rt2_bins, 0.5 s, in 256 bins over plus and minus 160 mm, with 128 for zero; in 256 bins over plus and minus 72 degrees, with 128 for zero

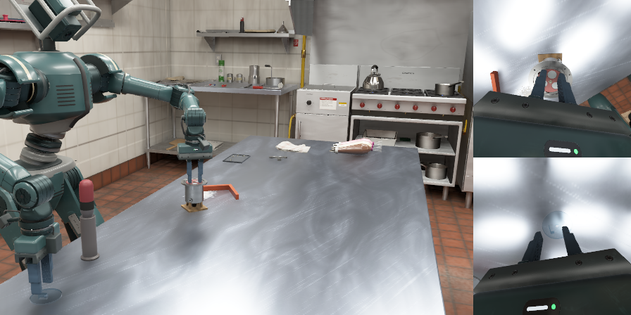R 405 -527 42, 0 0 -100, -25 97 0, 39. L 481 121 109, 0 -1 -100, -85 -53 1, 23. Base. Camera 1097 -1270 553, -31 92 -24, 95 32 1

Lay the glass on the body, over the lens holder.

0 128 128 128 128 128 128 164 105 159 172 128 128 123 202 128 128 128
